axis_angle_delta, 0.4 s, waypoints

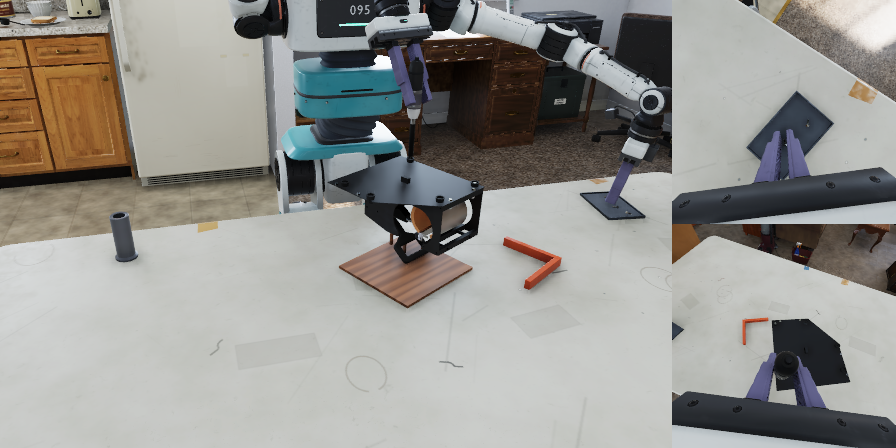R 433 47 333, 52 15 -84, 27 -96 0, 30. L 389 605 30, -13 -12 -98, -68 73 0, 11. Base. Camera 1528 -378 659, -86 20 -47, 23 97 0

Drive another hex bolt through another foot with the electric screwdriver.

right position: 0.0 0.0 -0.4; rotation: 0.76 -0.61 -0.20 0.1; gripper: 0.1
left position: 0.0 0.0 0.0
